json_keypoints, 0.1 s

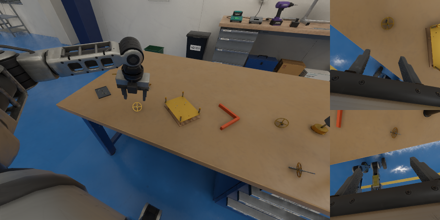R 420 -300 295, 0 0 -100, 0 -100 0, 110. L 442 309 172, 15 24 -96, 42 -89 -15, 67. Base. Head 23 45. Camera 115 32 503, 65 28 -71, 39 -92 0
{"right": {"points": [419.7, -299.8, 415.5, 419.5, -234.6, 295.6, 419.6, -364.6, 295.4]}, "left": {"points": [423.7, 280.8, 286.9, 460.5, 270.5, 165.2, 424.1, 347.9, 178.4]}, "base": [0.0, 0.0, 0.000], "head": [0.402, 0.786]}

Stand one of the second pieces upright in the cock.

{"right": {"points": [419.7, -299.8, 415.4, 419.5, -234.6, 295.5, 419.7, -364.6, 295.3]}, "left": {"points": [426.3, 275.6, 267.3, 471.3, 279.8, 149.6, 430.1, 344.3, 161.7]}}
